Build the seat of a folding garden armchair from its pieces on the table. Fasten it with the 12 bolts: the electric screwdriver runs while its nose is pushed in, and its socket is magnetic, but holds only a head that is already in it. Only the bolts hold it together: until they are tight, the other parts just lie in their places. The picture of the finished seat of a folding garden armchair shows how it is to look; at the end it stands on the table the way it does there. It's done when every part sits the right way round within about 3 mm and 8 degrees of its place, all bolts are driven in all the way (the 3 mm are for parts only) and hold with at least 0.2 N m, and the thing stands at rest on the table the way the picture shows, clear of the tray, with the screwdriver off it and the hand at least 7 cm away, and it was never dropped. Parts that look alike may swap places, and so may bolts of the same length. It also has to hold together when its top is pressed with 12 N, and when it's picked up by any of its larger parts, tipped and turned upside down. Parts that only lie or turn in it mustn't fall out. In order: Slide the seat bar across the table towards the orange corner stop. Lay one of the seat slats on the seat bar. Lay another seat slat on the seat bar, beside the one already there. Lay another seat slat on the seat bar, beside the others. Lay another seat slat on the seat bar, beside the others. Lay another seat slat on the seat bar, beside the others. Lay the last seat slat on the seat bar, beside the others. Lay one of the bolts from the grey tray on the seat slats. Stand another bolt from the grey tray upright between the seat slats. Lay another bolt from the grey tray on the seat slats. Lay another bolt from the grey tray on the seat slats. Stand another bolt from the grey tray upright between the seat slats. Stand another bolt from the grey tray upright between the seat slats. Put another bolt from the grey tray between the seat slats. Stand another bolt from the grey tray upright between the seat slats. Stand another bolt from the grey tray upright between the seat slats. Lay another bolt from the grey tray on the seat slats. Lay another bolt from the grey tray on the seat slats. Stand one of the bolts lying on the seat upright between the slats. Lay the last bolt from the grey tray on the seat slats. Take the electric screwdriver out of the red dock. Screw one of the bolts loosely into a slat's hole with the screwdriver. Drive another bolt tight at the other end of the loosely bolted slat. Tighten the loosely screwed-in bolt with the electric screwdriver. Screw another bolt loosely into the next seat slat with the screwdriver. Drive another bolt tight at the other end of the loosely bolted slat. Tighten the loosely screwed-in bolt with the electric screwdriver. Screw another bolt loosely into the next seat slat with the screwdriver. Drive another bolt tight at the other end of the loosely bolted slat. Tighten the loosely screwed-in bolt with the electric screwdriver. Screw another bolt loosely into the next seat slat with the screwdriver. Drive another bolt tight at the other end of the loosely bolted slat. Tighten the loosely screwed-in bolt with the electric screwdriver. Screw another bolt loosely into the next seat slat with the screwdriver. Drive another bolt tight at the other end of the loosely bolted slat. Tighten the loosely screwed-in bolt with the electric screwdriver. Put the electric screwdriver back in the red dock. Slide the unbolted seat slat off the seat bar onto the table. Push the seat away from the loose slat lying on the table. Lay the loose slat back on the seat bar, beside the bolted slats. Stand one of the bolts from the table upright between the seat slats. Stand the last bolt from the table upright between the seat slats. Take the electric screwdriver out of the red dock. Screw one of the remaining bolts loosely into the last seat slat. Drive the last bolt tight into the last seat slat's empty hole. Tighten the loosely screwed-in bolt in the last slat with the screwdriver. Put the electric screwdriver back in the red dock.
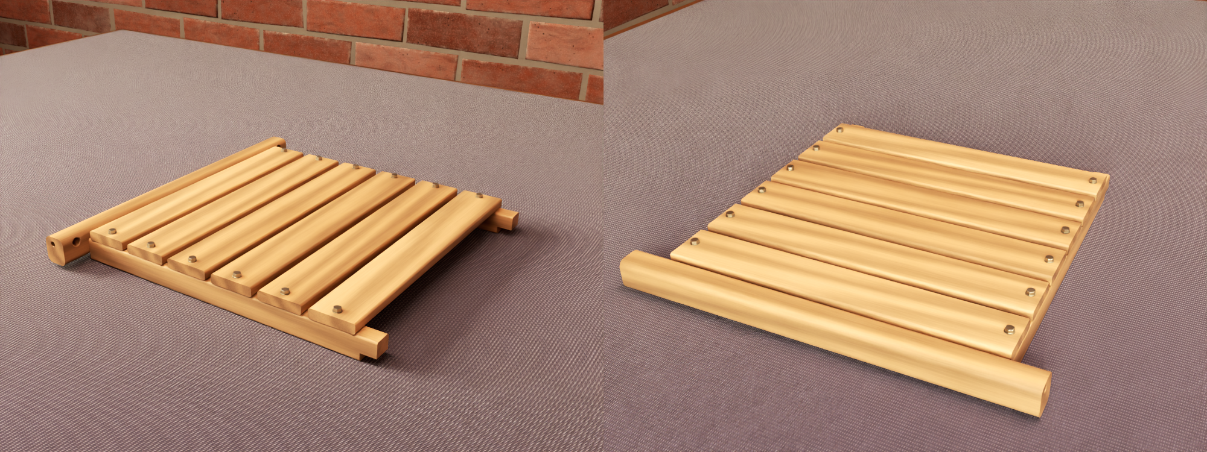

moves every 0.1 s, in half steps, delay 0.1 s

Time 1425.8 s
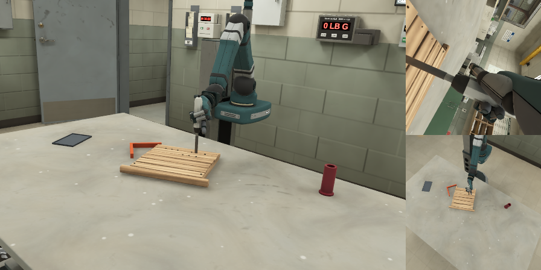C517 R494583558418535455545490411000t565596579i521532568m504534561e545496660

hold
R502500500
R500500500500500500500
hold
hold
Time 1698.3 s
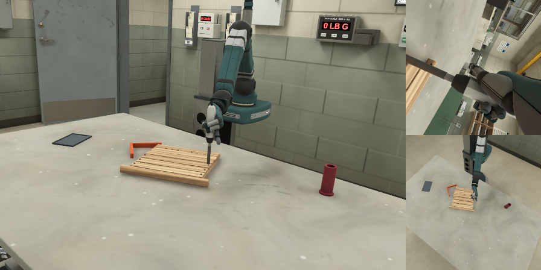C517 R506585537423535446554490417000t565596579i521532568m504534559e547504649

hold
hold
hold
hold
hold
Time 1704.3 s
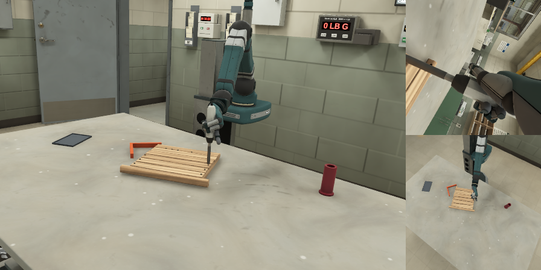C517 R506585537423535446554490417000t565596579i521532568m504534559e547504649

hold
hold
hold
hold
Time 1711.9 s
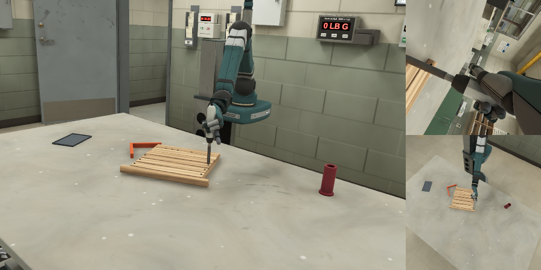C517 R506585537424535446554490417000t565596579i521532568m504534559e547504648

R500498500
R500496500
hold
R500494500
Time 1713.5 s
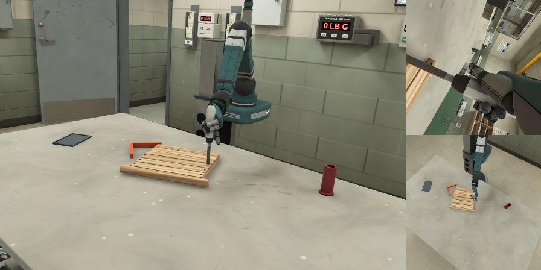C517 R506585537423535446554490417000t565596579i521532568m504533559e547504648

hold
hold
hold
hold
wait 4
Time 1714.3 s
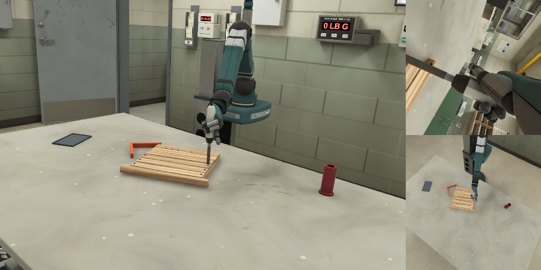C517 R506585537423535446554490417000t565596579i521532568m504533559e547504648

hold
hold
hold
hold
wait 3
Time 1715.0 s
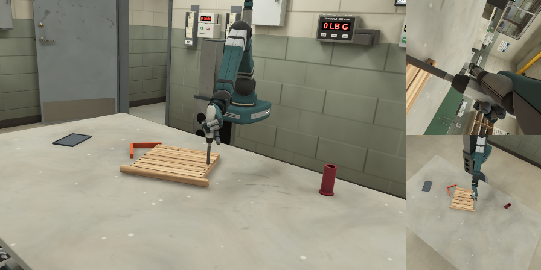C517 R506585537423535446554490417000t565596579i521532568m504533559e547504648

hold
hold
hold
hold
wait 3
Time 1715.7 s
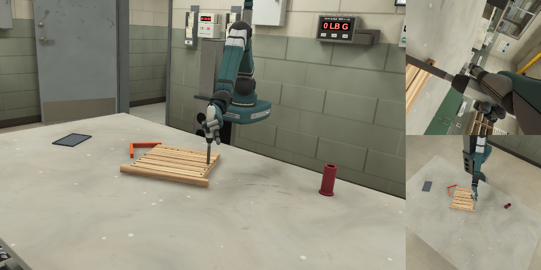C517 R506585537423535446554490417000t565596579i521532568m504533559e547504648

hold
hold
hold
hold
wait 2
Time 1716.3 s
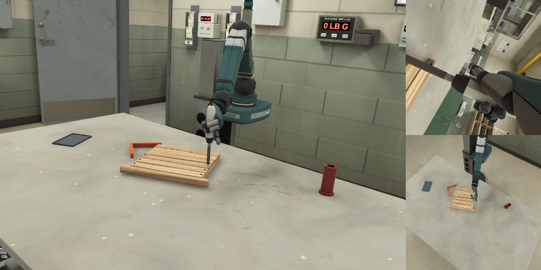C517 R506585537423535446554490417000t565596579i521532568m504533559e547504648

hold
hold
hold
hold
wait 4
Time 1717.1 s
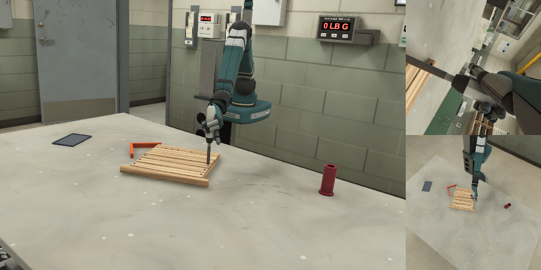C517 R506585537423535446554490417000t565596579i521532568m504533559e547504648

hold
hold
hold
hold
hold
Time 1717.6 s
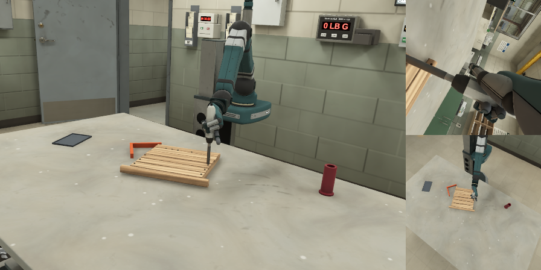C517 R506585537423535446554490417000t565596579i521532568m504533559e547504648

hold
hold
hold
hold
hold
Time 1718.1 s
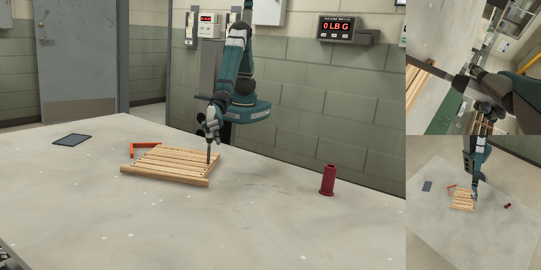C517 R506585537423535446554490417000t565596579i521532568m504533559e547504648

hold
hold
hold
hold
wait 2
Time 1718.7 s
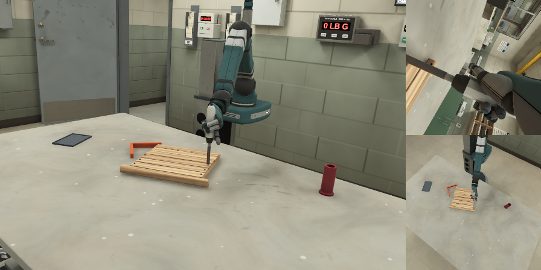C517 R506585537423535446554490417000t565596579i521532568m504533559e547504648

hold
hold
hold
hold
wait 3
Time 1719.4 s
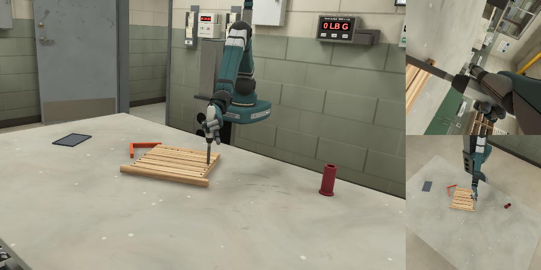C517 R506585537423535446554490417000t565596579i521532568m504533559e547504648

hold
hold
hold
hold
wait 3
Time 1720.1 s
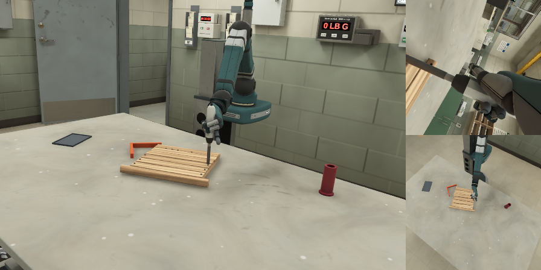C517 R506585537423535446554490417000t565596579i521532568m504533559e547504648

hold
hold
hold
hold
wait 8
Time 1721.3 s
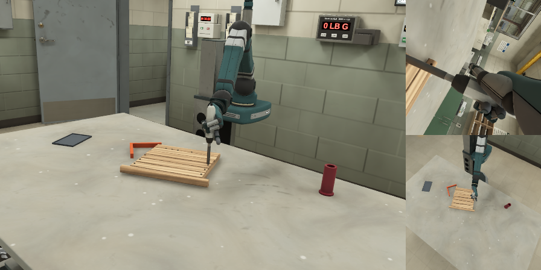C517 R506585537423535446554490417000t565596579i521532568m504533559e547504648

hold
hold
hold
hold
hold
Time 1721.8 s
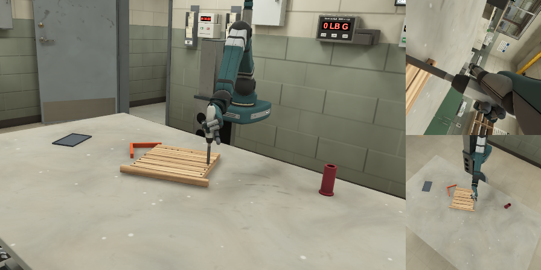C517 R506585537423535446554490417000t565596579i521532568m504533559e547504648

hold
hold
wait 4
R500502500
R502506500
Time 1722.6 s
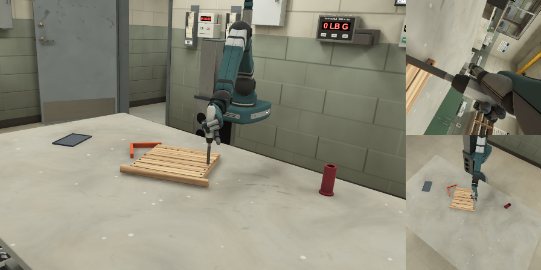C517 R506585537423535446554490417000t565596579i521532568m504533559e547504648

hold
R500508500
hold
R500508502
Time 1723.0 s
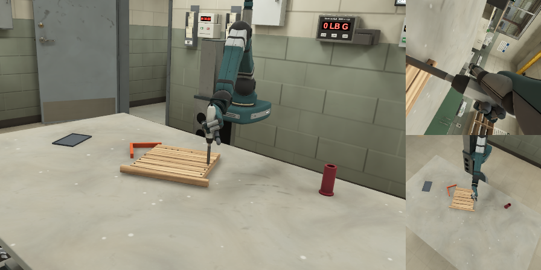C517 R506586537424535446554490417000t565596579i521532568m504533559e547504648

hold
R500508500
hold
R500508500
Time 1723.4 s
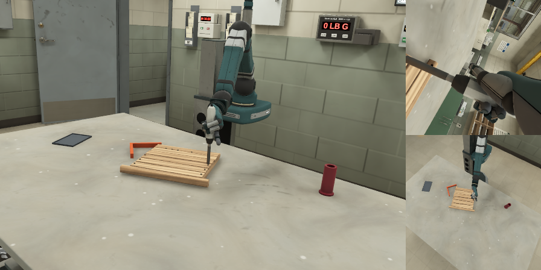C517 R506586537424535446554490417000t565596579i521532568m504533559e547504648

hold
R500508502
hold
R500510500
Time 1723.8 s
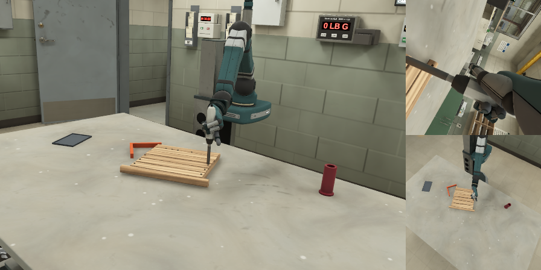C517 R506586537424535446554490417000t565596579i521532568m504533559e547504648

hold
hold
hold
R498508502
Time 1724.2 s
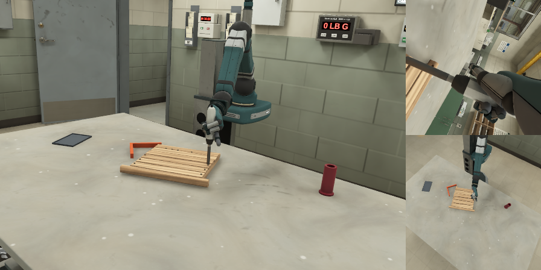C517 R506587537424535446554490417000t565596579i521532568m504534559e547504648

hold
R498510502
hold
hold
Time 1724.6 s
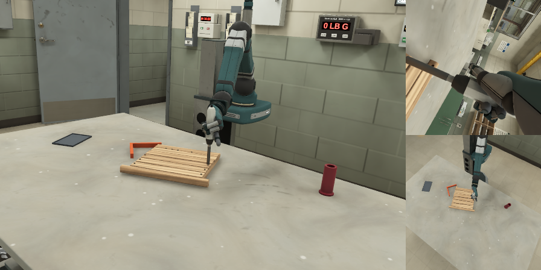C517 R506587537424535446554490417000t565596579i521532568m504533559e547505648

hold
R500510500
hold
hold
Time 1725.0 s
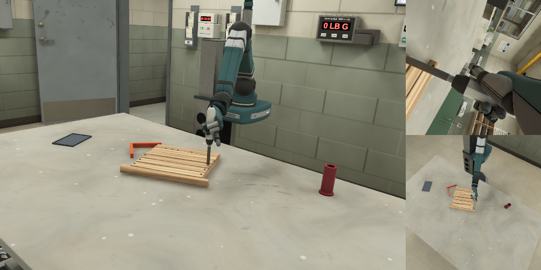C517 R506587537424535446554490417000t565596579i521532568m504534559e547505647

hold
hold
hold
R498510502
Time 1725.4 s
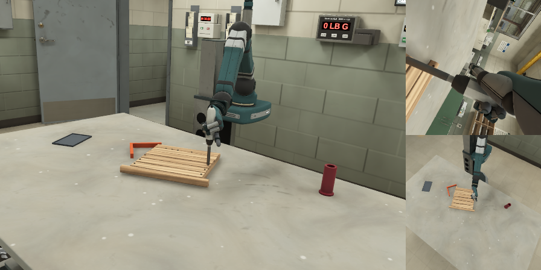C517 R506587537424535446554490417000t565596579i521532568m504534559e547505647

hold
hold
hold
hold
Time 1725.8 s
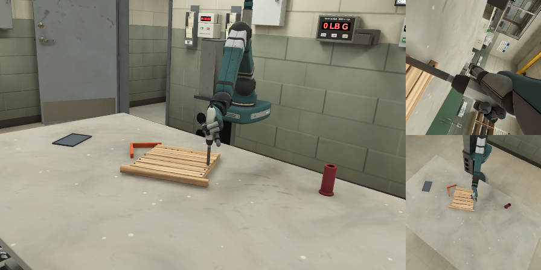C517 R506587537424535446554490417000t565596579i521532568m504534559e546505647

hold
hold
R500510500
hold
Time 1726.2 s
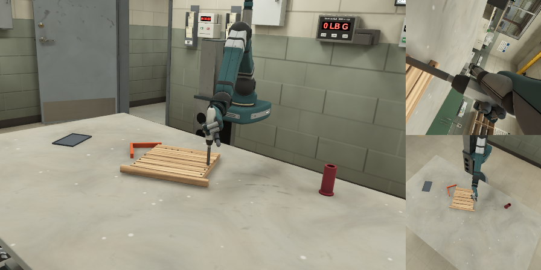C517 R506587537424535446554490417000t565596579i521532568m504534559e546505647

hold
hold
hold
hold
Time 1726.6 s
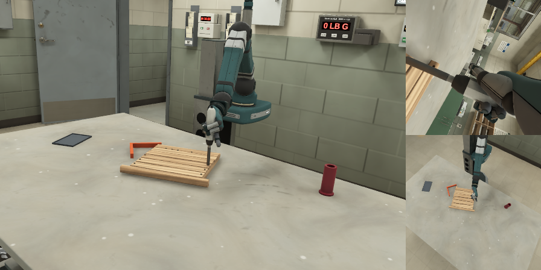C517 R506587537424535446554490417000t565596579i521532568m504534559e546505647

hold
hold
R498510502
hold
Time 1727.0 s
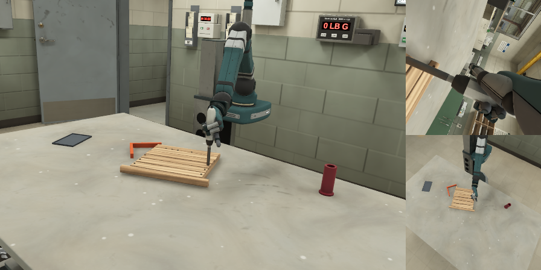C517 R506587537424535446554490417000t565596579i521532568m504534559e546505647

hold
hold
hold
hold
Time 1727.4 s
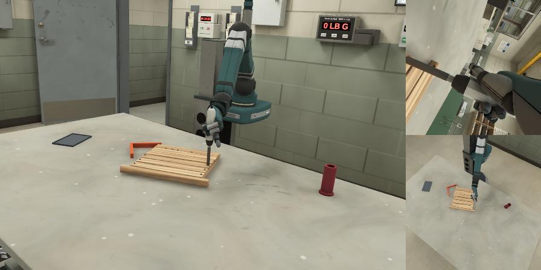C517 R506588537424535446554490417000t565596579i521532568m504534559e546505647

hold
hold
hold
hold
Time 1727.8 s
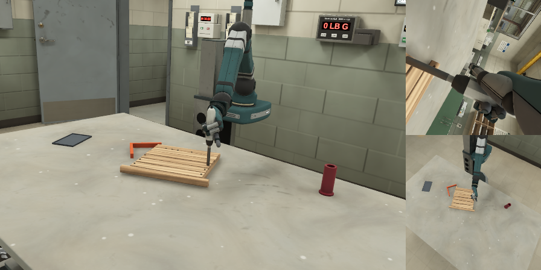C517 R506588537424535446554490417000t565596579i521532568m504534559e546505647

R500510500
hold
hold
hold
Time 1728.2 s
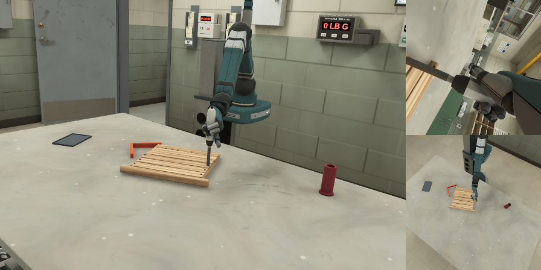C517 R506588537424535446555490417000t565595579i521532569m504534559e547505647

hold
R496510502
hold
hold
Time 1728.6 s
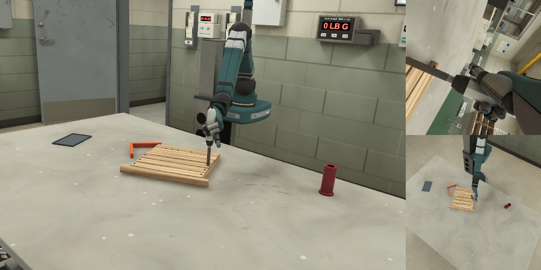C517 R506588537424535446554490417000t565596579i521532568m504534559e546505647

R498510502
hold
hold
hold
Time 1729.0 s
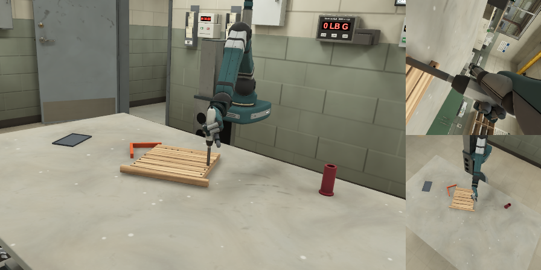C517 R506588537424535446554490417000t565596579i521532568m504534559e546505647

hold
hold
hold
hold
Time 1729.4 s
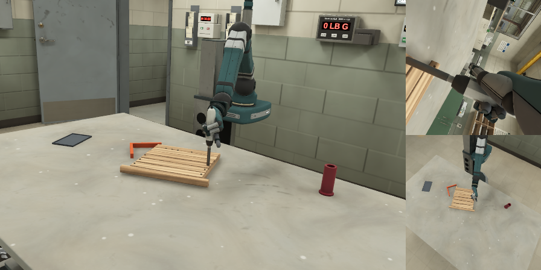C517 R506588537424535446554490417000t565596579i521532568m504534559e546505647

hold
hold
hold
hold
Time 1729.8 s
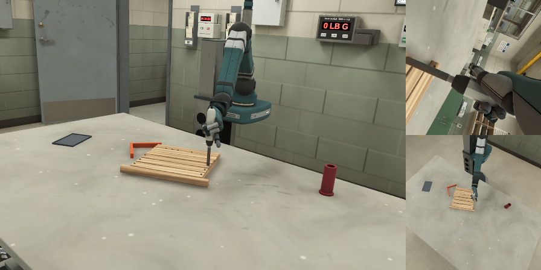C517 R506588537424535446554490417000t565596579i521532568m504534559e546505647

hold
hold
hold
hold
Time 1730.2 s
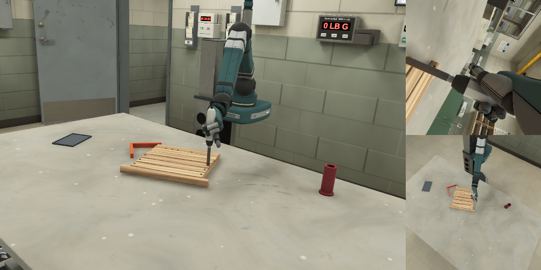C517 R506588537424535446554490417000t565596579i521532568m504534559e546505647

hold
hold
hold
hold
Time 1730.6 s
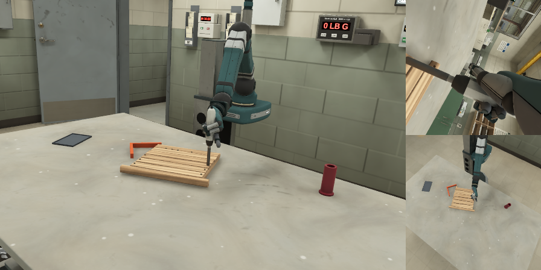C517 R506588537424535446554490417000t565596579i521532568m504534559e546505647

hold
hold
hold
hold
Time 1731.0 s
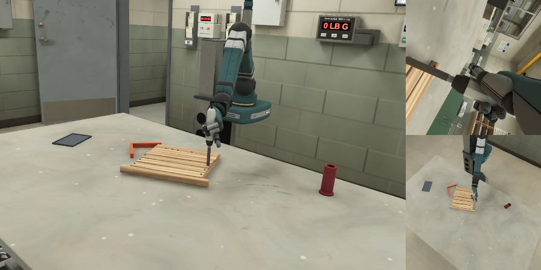C517 R506588537424535446554490417000t565596579i521532568m504534559e546505647

hold
hold
hold
hold
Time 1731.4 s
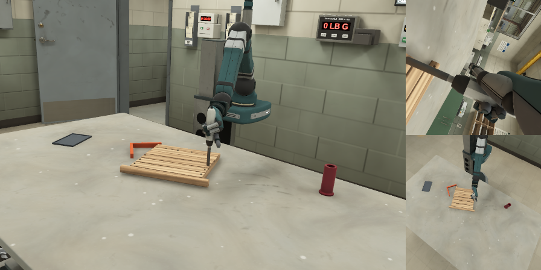C517 R506588537424535446554490417000t565596579i521532568m504534559e546505647

hold
hold
hold
hold
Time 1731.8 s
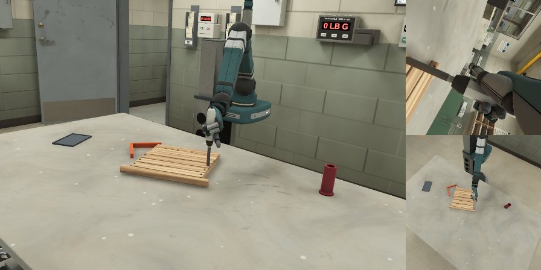C517 R506588537424535446554490417000t565596579i521532568m504534559e546505647

hold
hold
hold
hold
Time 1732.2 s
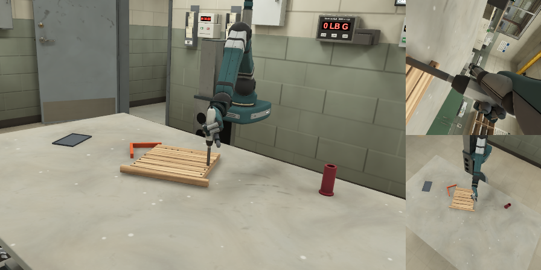C517 R506588537424535446554490417000t565596579i521532568m504534559e546505647

hold
hold
hold
hold
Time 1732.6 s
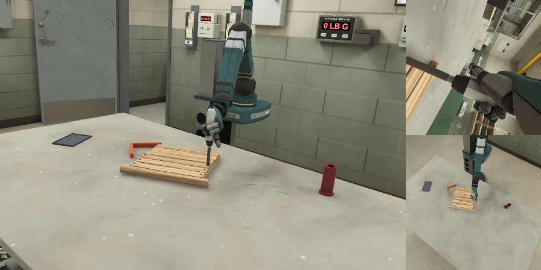C517 R506588537424535446554490417000t565596579i521532568m504534559e546505647

hold
hold
hold
hold
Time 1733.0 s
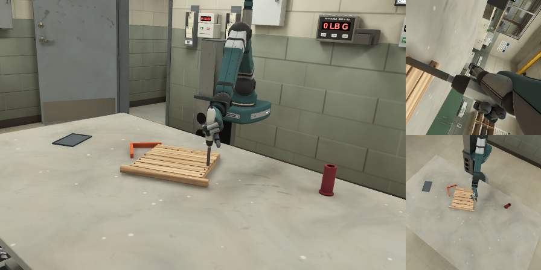C517 R506588537424535446554490417000t565596579i521532568m504534559e546505647

hold
hold
hold
hold
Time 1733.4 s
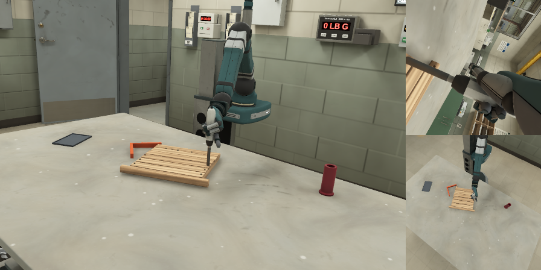C517 R506588537424535446554490417000t565596579i521532568m504534559e546505647

hold
hold
hold
hold
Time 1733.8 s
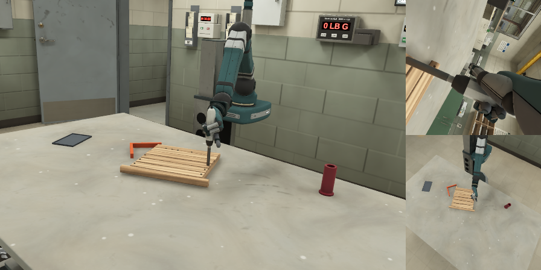C517 R506588537424535446554490417000t565596579i521532568m504534559e546505647

hold
hold
hold
hold
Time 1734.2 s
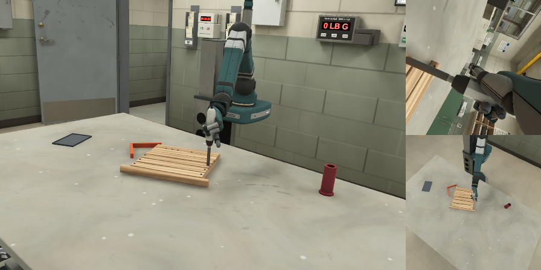C517 R506588537424535446554490417000t565596579i521532568m504534559e546505647

hold
hold
R496510502500500500500
R484506504500504490500
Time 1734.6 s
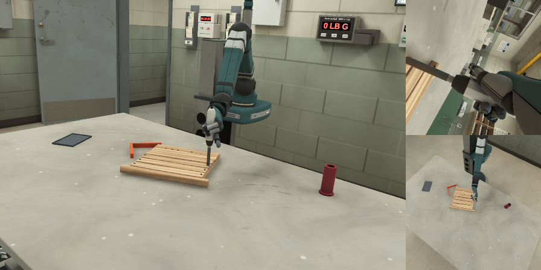C517 R506588537424535446554490417000t565596579i521532568m504534559e546505647

R472504508498510480500
R464510508500514472500
R462518508502516468500
R462522506504516466500
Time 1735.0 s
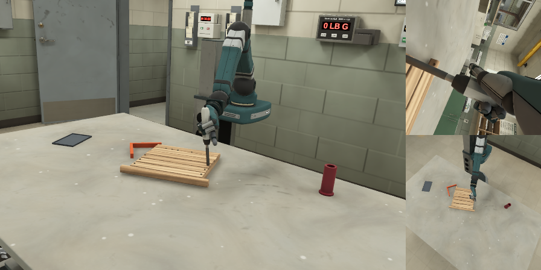C517 R502589538426545450547483414000t565596579i521532568m504534559e545505648

R464522504506516466500
R466524504506518466500
R466526506508518466500
R470526508510518466500
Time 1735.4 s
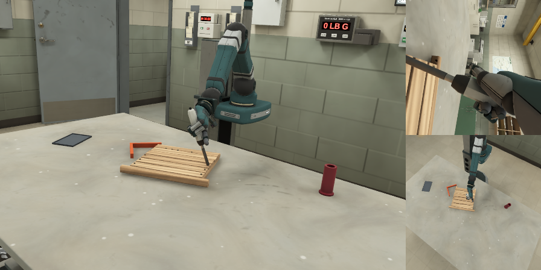C517 R494593539433563460532476408000t565596579i521532568m504534559e542506648

R474522508510518470500
R482504506506512480500
R492480502502504494500
R500460500496494512500
